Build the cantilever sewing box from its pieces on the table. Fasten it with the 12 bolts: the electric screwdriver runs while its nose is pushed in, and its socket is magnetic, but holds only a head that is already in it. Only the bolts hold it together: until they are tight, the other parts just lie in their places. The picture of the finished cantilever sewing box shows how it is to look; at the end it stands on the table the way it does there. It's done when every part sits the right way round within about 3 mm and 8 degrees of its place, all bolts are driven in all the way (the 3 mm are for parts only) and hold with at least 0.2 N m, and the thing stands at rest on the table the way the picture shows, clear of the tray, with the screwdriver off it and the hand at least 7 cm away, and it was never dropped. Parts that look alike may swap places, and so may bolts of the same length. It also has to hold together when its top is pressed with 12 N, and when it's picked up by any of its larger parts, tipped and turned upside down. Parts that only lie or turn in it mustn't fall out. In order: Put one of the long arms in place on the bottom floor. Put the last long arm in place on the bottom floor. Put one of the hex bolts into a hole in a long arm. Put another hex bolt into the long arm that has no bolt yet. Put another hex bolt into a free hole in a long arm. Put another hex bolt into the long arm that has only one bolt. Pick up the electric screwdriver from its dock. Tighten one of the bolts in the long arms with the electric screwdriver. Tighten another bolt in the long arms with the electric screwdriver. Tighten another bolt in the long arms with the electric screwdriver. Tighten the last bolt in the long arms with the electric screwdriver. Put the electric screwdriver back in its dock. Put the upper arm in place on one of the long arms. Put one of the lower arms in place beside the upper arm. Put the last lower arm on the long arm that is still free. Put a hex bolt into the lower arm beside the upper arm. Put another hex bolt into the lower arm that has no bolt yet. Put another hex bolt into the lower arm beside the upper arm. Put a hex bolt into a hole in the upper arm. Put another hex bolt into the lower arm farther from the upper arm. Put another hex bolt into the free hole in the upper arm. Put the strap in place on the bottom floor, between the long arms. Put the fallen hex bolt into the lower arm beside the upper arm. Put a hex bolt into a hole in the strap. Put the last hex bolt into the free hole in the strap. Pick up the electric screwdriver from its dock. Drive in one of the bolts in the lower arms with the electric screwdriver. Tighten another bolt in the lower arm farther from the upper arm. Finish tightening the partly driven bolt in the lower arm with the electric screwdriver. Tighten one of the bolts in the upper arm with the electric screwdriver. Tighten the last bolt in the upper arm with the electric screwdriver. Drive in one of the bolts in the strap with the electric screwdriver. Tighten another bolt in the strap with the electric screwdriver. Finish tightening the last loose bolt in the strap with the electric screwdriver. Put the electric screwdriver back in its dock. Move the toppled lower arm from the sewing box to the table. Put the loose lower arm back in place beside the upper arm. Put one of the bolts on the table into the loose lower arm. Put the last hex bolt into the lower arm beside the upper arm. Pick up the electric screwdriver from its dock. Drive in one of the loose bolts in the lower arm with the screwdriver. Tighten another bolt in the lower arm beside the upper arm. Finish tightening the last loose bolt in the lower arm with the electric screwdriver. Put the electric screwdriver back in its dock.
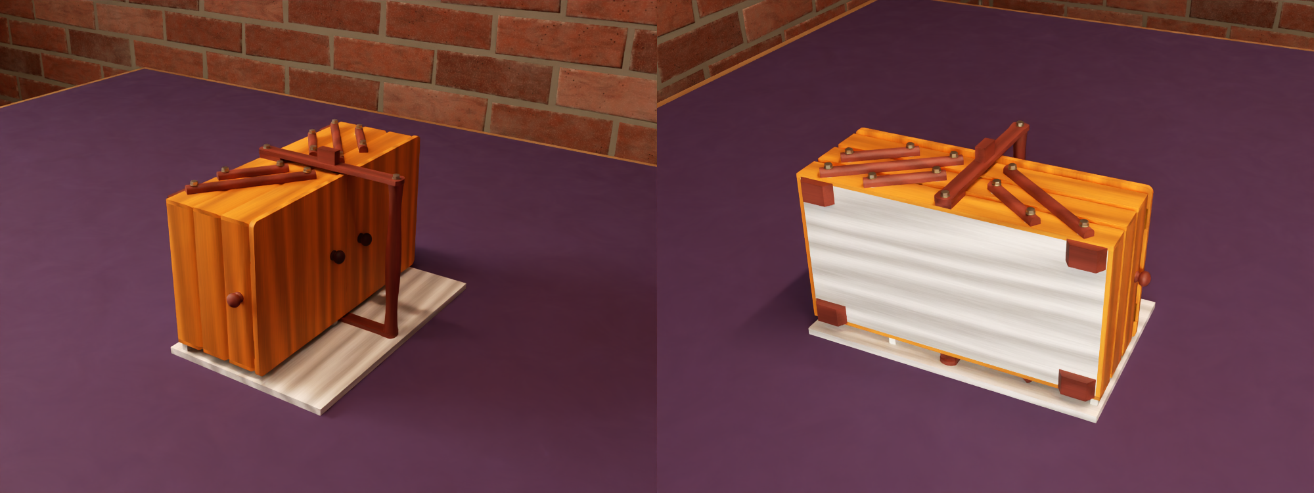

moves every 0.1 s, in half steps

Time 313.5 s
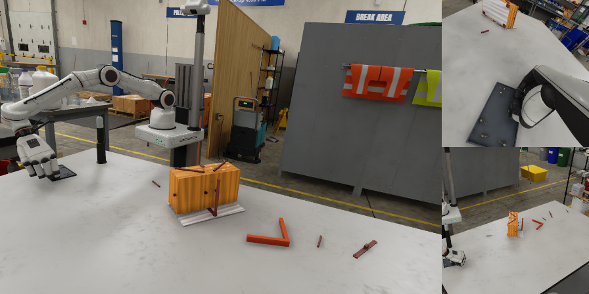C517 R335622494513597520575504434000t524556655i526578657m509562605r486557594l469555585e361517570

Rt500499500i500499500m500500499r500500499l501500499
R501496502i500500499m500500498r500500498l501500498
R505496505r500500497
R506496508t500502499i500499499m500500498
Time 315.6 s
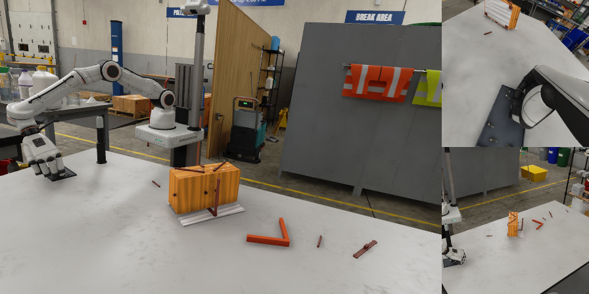C517 R338622497513597520575504434000t524554655i526578657m509562602r486557591l470556582e362512571

Rm500500501r500500501l500500501
Rm500500502r500500502l500499502
hold
R498494499m500500502
R493486496499500498500t501500500r500500501l501500501
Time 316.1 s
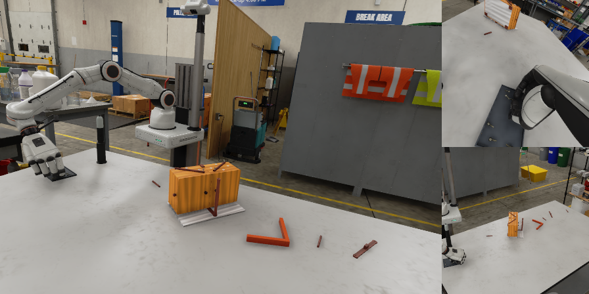C517 R338621497513597520575503434000t524553655i526580657m509562605r486557593l469555584e362512571

R488482491497502497500
R487486486
R487492486
hold
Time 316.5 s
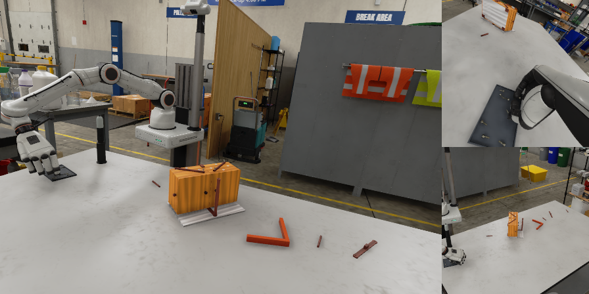C517 R335619494515597519574502433000t525553655i526580657m509562605r486557594l470555584e361515571

hold
hold
hold
R500498500
hold
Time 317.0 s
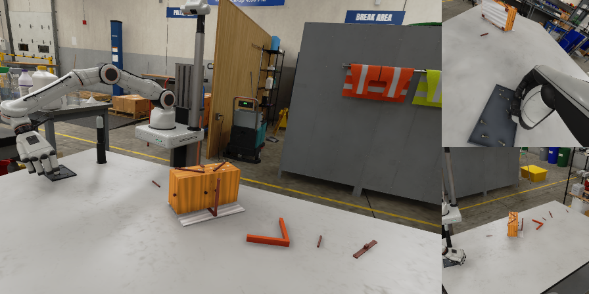C517 R335619494515597519574502433000t525553655i526580657m509562605r486557594l470555584e360515571

hold
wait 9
R504498507497498497500
R512500516492498492500
R513504520490498489500
